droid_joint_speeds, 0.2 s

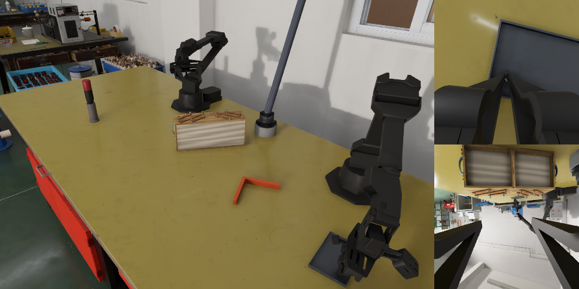R joints 12 -60 158 72 55 -88, 197 -277 222, 35 88 -32, -93 37 -2, 66. L joints -27 21 104 15 58 73, 439 615 16, 7 -21 -98, -95 -32 0, 6. Camera 1002 781 664, -58 -64 -50, -74 67 1

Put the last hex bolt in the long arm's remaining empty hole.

[0.00, 0.00, 0.00, 0.00, 0.00, 0.00, 0.00, 0.02, -0.05, 0.00, -0.05, 0.09, 0.03, 1.00]
